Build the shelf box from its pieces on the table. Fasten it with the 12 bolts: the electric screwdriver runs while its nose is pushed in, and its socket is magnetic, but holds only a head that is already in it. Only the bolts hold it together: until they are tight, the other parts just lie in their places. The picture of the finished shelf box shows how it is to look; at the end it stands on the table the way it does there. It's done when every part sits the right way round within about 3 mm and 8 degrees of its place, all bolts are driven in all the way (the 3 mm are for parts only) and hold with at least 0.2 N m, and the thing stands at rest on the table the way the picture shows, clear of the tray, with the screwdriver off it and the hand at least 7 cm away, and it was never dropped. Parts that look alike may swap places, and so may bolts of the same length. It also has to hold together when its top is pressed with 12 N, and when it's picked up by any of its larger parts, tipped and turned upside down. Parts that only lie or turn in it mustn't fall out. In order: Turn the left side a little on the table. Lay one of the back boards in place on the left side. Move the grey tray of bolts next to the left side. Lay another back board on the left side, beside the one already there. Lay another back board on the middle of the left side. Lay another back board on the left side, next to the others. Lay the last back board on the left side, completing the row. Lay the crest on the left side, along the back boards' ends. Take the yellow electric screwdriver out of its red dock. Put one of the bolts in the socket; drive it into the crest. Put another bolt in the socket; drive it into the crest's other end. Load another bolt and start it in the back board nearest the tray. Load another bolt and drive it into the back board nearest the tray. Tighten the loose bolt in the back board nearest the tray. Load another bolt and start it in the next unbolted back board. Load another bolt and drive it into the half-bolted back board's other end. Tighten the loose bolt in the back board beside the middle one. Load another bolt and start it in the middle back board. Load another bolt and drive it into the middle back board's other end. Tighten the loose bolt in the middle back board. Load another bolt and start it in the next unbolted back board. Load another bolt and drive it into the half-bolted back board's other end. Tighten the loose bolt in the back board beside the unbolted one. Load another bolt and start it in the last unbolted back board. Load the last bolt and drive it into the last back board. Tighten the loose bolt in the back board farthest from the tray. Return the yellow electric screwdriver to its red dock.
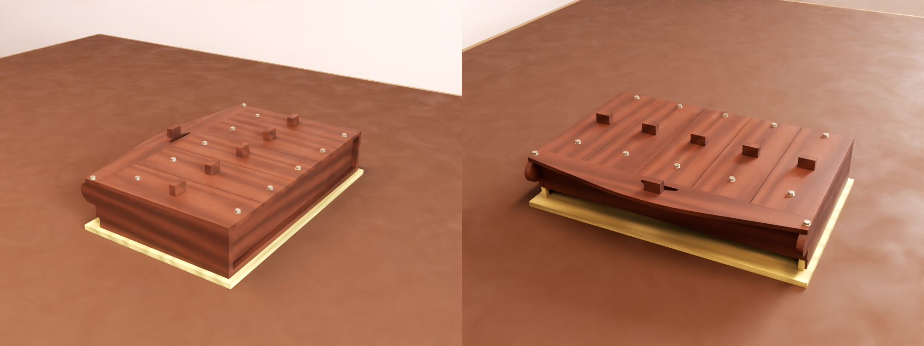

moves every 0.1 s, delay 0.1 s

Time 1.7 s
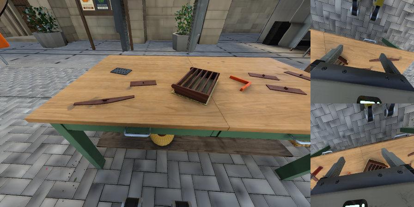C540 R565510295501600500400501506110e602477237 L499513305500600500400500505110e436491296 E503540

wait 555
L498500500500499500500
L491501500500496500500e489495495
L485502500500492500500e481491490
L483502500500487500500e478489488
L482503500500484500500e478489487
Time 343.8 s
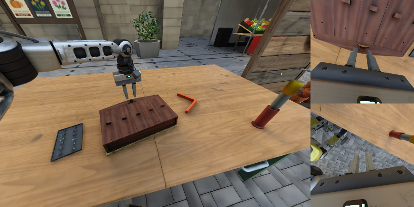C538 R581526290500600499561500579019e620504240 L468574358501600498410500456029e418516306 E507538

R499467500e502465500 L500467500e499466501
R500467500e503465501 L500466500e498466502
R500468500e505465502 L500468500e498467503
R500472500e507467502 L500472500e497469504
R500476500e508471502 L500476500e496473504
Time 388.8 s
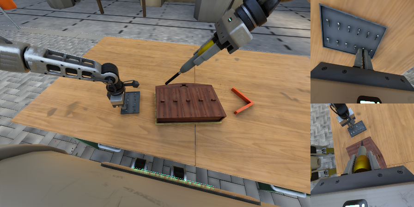C555 R532550329444582512521500598034e609509268 L457617326500600500511500401004e398527304 E511555

L501500500
L503500500
hold
L501501500
L501501500
hold
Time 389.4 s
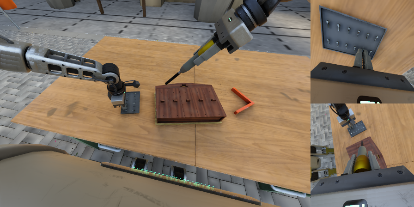C555 R532550329444582512521500598034e609508268 L458617326500600500511500401004e398528305 E511555

hold
L500500500500500500495
hold
hold
hold
hold
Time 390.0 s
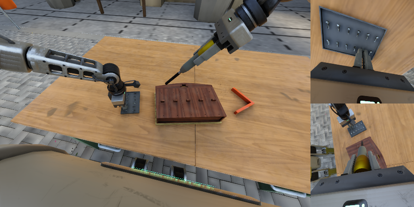C555 R532550329444582512521500598034e609508268 L458617326500600500511500401002e398528305 E511555

hold
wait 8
R499498500 L500499500
R493496501 L501492500500500499500
R484494502 L503483501499501496500
R472498505 L510479505498505488500
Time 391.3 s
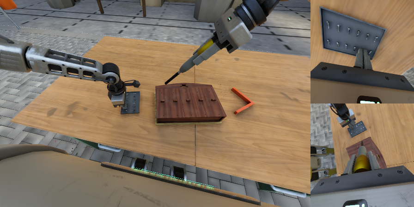C555 R531550329444582512521500598034e608508269 L458616326500600500511500401002e398527304 E511555

R463505508 L518478508497508481500
R460512508 L524477512497509476500
R464515507 L526477514497509473500
R473512506e481499515 L526478516499509472500
R483509504 L524478517500509473500
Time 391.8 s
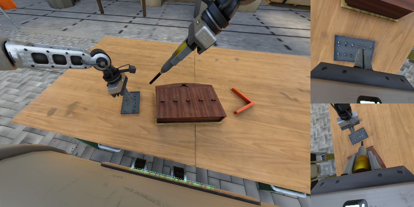C555 R512553333444582512520500598034e597507280 L468603331535593492496493400002e392528299 E511555

R492504502 L522480517500508475500
L519484515501506477500
L514490511501504483500
L510495508501503490500
L506498504501502495500
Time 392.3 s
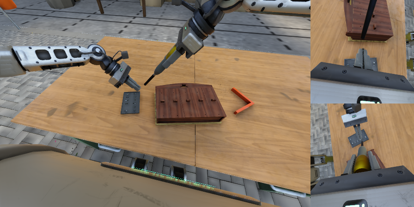C555 R508556334444582512521500598034e594507282 L479594339570570486482498402002e392535298 E511555

hold
hold
hold
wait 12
R499499500
R495501500
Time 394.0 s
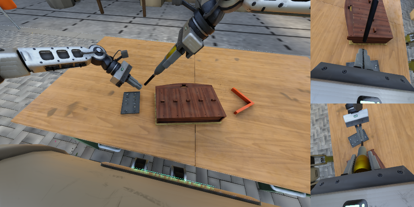C555 R508556334444582512521500598034e594507282 L481594340572567485480500402002e392536299 E511555

R492503500
R492505500
R493505500
R495504501 L500499500
R497503501
